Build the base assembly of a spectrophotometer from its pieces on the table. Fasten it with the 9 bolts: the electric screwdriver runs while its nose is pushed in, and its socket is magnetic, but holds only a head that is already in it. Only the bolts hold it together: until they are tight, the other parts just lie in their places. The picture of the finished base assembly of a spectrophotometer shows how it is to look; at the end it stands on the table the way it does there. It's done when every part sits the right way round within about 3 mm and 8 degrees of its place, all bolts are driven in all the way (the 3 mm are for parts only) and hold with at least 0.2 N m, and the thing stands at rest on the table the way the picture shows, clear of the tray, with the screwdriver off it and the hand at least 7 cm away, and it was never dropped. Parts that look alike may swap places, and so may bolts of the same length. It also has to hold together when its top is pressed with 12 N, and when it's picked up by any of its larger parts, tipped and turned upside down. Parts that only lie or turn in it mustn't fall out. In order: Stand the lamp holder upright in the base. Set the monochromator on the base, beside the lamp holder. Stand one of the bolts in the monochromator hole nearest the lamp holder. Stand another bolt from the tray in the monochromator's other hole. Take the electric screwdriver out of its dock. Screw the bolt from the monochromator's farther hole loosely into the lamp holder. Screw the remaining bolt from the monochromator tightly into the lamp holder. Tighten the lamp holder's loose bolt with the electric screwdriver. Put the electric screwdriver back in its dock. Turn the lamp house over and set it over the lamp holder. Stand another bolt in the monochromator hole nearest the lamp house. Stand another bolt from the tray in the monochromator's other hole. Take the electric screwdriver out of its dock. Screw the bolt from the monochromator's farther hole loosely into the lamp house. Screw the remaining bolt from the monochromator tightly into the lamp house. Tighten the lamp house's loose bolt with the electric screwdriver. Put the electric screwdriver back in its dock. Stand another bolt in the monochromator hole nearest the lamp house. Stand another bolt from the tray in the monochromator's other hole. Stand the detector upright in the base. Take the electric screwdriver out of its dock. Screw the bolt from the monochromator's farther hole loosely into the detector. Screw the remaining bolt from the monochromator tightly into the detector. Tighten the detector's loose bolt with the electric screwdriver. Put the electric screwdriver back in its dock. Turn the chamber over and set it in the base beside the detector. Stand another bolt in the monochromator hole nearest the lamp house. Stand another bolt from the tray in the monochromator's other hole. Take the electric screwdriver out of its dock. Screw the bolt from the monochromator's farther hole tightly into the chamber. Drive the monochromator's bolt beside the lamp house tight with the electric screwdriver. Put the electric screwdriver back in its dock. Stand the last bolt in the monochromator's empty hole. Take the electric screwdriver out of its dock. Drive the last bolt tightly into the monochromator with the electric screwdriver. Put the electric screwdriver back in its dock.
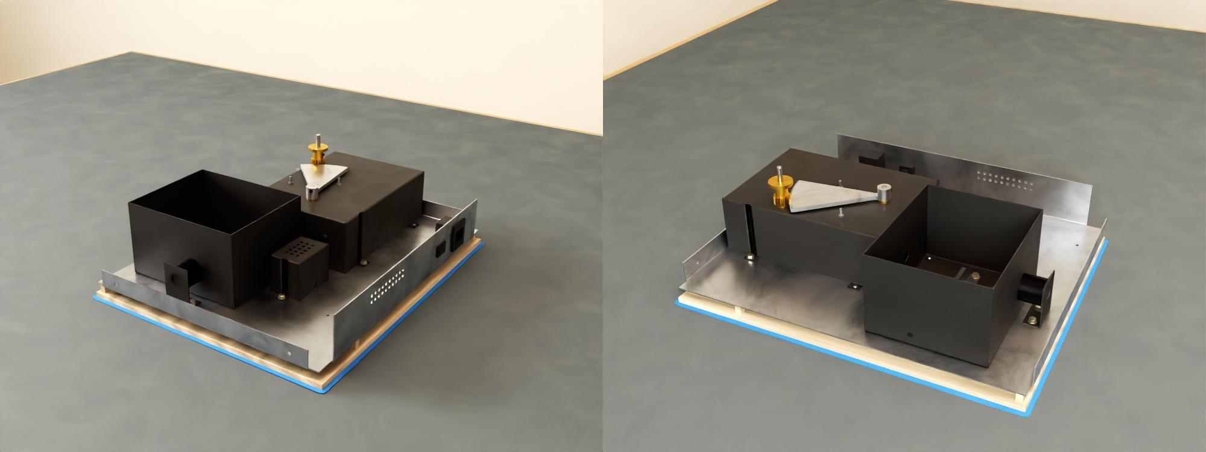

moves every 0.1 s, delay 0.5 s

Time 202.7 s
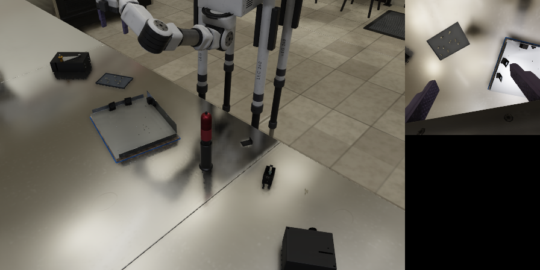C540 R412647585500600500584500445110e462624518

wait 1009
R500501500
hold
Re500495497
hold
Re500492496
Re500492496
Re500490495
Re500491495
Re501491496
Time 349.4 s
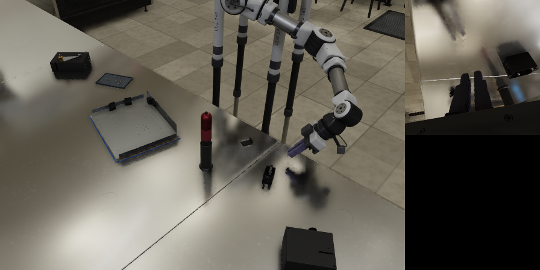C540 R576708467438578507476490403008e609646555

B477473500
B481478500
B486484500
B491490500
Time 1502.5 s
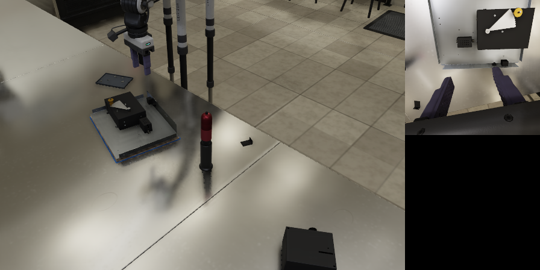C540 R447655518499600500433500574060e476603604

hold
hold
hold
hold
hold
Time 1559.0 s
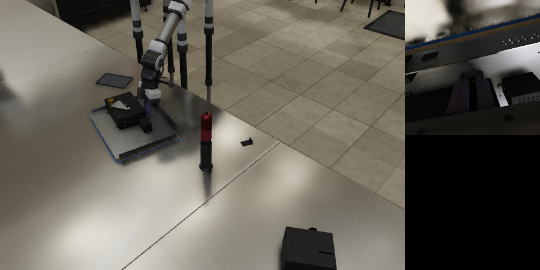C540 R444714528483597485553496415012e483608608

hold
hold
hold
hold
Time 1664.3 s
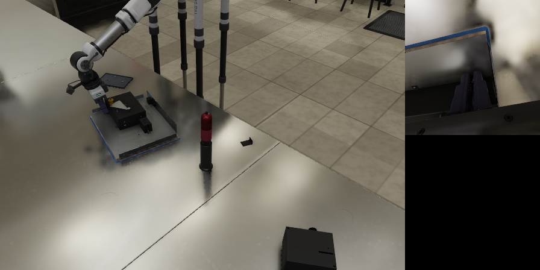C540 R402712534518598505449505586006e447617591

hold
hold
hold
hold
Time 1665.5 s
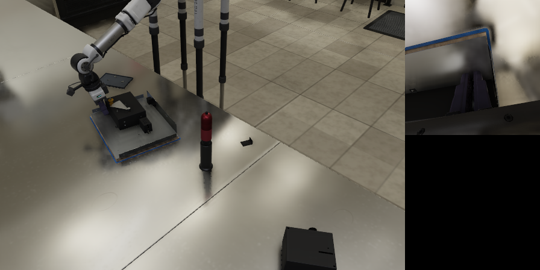C540 R402714534518598505449505586006e446618591

R500500500500500500514
R500500500500500500506
hold
hold
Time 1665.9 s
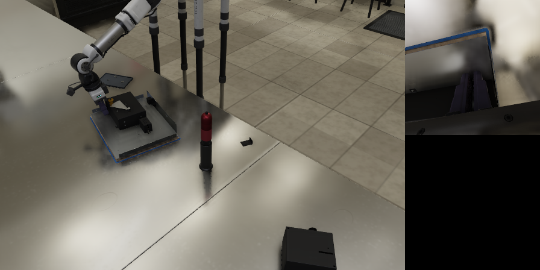C540 R402714534518598505449505586006e446618591

hold
hold
hold
hold
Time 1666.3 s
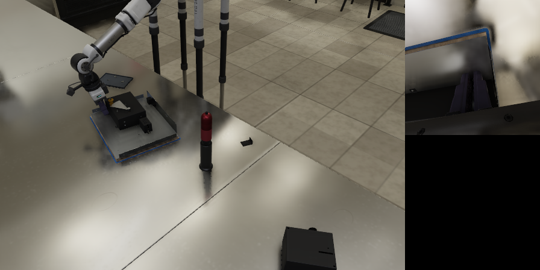C540 R402714534518598505449505586010e446618591

hold
hold
hold
hold
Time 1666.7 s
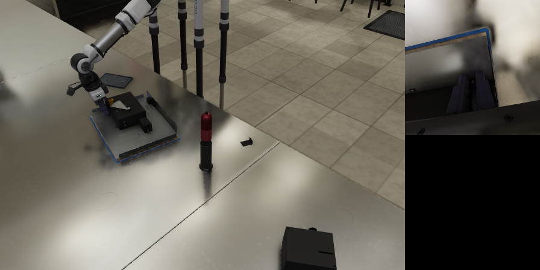C540 R402714534518598505449505586012e446618591

hold
hold
hold
hold
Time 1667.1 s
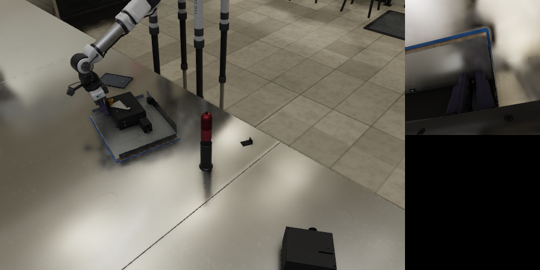C540 R402714534518598505449505586012e446618591

hold
hold
hold
hold
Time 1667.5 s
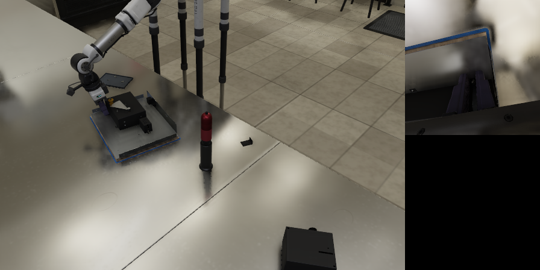C540 R402714534518598505449505586012e446618591

hold
hold
hold
hold
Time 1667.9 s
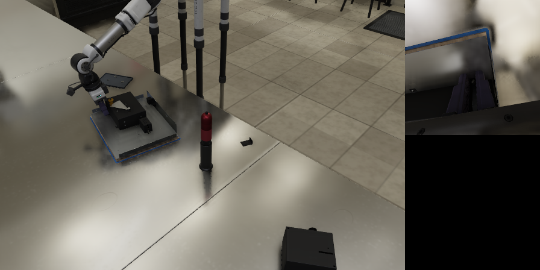C540 R402714534518598505449505586012e446618591

hold
hold
hold
hold
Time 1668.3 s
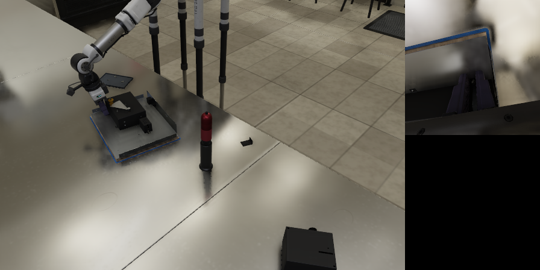C540 R402714534518598505449505586012e446618591

hold
hold
hold
hold
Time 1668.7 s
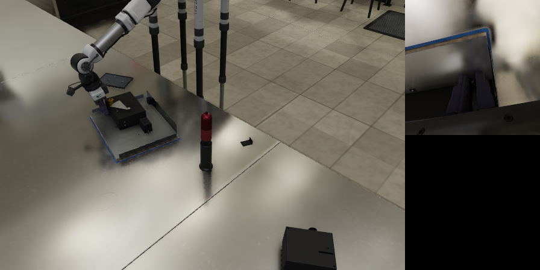C540 R402714534518598505449505586012e446618591

hold
hold
hold
R500498500
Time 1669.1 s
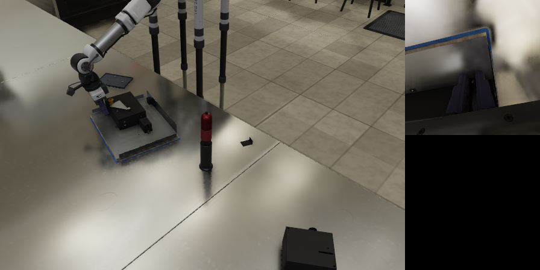C540 R402714534518598505449505586012e446618591

R500496500
R501494499
R501495500
R500496500
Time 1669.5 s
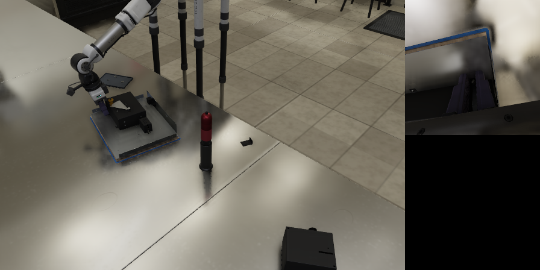C540 R402714534518598505449505586012e446618591

hold
R500499500
hold
hold
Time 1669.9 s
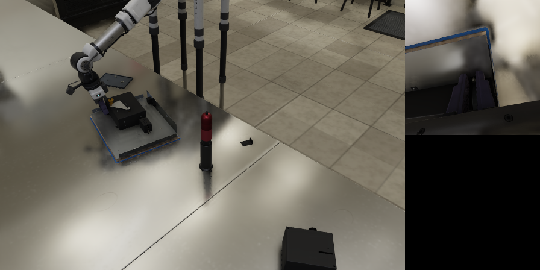C540 R402713534518598505449505586012e447617591

hold
hold
hold
hold
hold
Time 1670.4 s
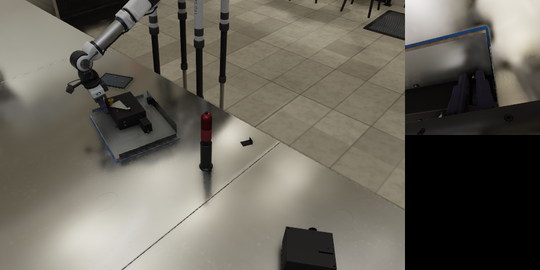C540 R402711534518598505449505586012e447616591

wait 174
R499498500
R498495499
R497489499
R496481499
R496473500
R498466500
R499464500
R500466500
R500473501
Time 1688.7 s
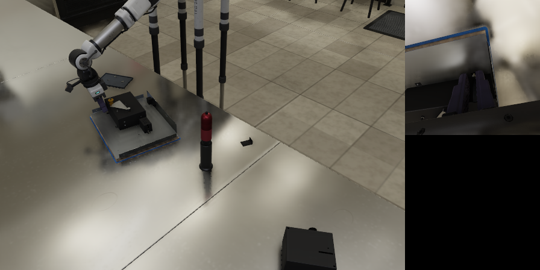C540 R401709533518598505449505586012e447615591

R499482500
R500490500
R500496500
hold
